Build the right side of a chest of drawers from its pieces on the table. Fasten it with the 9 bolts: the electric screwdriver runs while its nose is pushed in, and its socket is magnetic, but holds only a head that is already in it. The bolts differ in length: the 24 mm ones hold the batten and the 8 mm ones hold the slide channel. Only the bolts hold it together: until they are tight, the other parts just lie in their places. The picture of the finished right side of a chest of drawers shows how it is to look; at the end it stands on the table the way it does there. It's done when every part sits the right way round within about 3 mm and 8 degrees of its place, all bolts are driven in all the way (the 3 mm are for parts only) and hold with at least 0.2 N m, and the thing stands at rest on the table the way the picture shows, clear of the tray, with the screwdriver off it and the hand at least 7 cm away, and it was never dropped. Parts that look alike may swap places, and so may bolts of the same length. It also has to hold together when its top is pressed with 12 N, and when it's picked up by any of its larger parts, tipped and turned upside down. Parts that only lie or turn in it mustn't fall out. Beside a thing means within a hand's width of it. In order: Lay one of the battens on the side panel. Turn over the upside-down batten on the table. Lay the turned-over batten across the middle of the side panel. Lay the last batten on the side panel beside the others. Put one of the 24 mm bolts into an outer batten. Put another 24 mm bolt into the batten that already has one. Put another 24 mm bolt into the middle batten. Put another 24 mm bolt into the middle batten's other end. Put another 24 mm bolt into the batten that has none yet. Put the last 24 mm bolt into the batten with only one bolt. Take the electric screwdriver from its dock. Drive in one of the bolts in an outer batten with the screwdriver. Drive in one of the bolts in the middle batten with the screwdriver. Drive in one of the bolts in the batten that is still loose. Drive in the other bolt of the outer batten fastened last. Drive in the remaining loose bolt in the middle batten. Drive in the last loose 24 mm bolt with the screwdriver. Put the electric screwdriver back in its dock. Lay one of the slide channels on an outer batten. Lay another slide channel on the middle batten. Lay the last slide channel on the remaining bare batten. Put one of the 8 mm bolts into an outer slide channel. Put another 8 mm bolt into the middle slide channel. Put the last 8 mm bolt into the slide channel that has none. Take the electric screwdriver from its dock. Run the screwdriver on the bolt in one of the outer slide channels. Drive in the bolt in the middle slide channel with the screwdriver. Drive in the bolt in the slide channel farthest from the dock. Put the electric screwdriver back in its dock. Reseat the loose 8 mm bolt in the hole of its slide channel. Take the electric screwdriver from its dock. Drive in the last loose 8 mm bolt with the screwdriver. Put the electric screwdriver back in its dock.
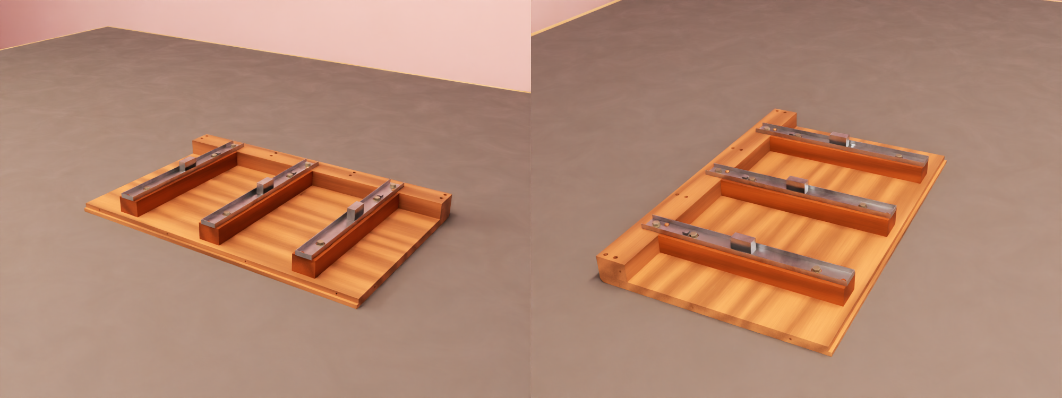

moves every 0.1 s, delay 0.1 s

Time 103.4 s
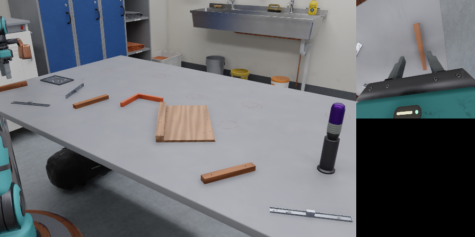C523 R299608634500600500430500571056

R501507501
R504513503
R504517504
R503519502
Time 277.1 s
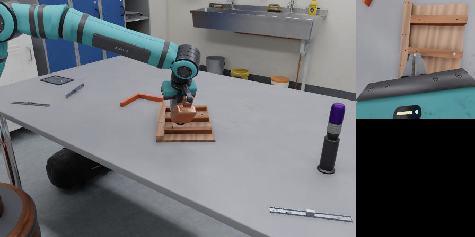C523 R496610531482586548595503530006

hold
hold
hold
R499499500
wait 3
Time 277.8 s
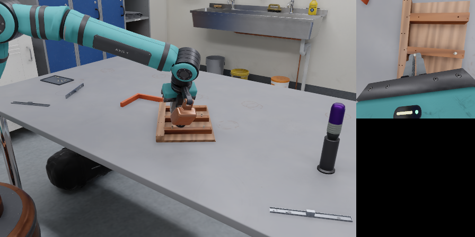C523 R496612531482586548595503530006

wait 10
R498499502
R497500504
R497501506501500499500
R497501507
R497502507
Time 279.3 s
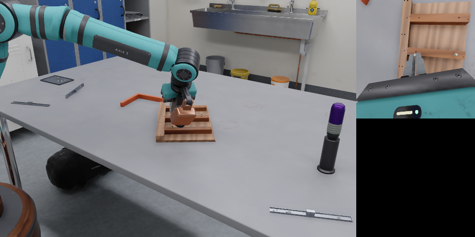C523 R495612532482586548595503530006

R497502506
R497502504
R498502502
hold
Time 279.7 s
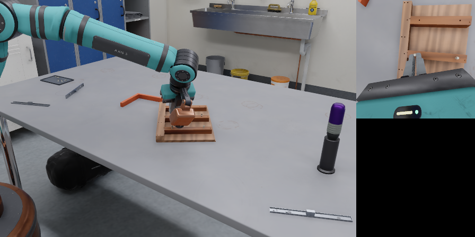C523 R495613534483586549595502530006

R499501501
hold
R499501500
hold
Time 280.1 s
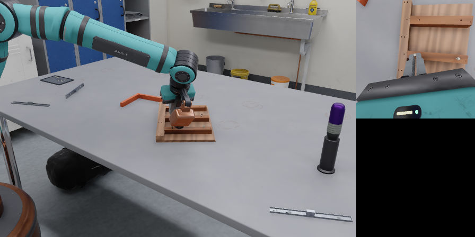C523 R495614535483586549595502530006

R499501500
hold
R500501501
R500502501
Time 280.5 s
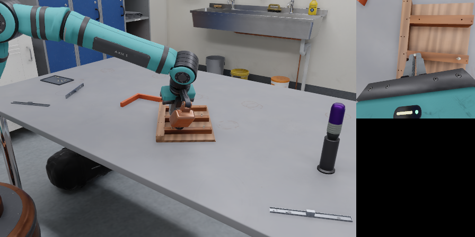C523 R495615535483586549595502530006

R500503500
R499503500
hold
hold
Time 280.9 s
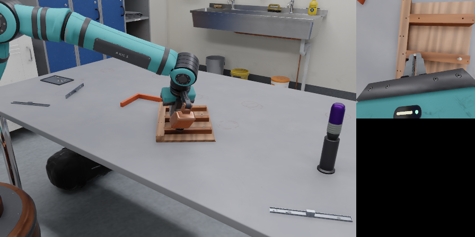C523 R495616535483586549595502530006

hold
hold
hold
R499498500500500500514
R499498500500500500507
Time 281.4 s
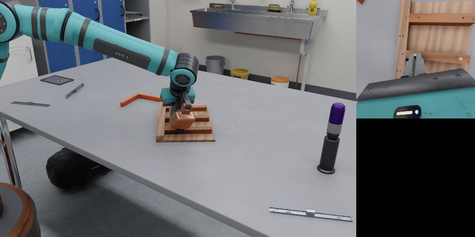C523 R495616535483586549595502530006

hold
hold
hold
hold
